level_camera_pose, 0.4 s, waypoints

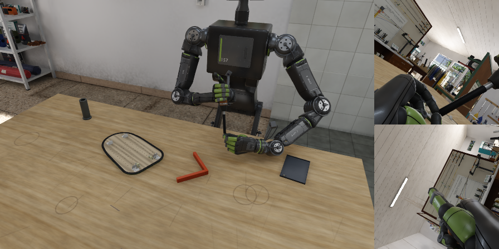R 169 417 926, 36 -48 -80, -93 -20 -29, 0, tips 65 95 80, 22 32 66, 6 29 60, -11 26 58, -29 44 73. L 152 626 900, -84 1 54, 51 36 78, 0, tips 18 -40 105, 19 -54 107, 7 -43 67, -10 -42 60, -22 -40 54. Base. Camera 728, 0 54 84, 100 0 0
R542604481536452420407480471000t500500500i500500500m500500500r500500500l500500500 L538656475416501554551536578000t500500500i500500500m500500500r500500500l500500500 B500500500

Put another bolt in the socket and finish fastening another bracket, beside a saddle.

R542604481536452420407479471000t499500501i500501497m500504499r499502496l500500499 L538656475429508570569528567000t500499499i500502498l501500500
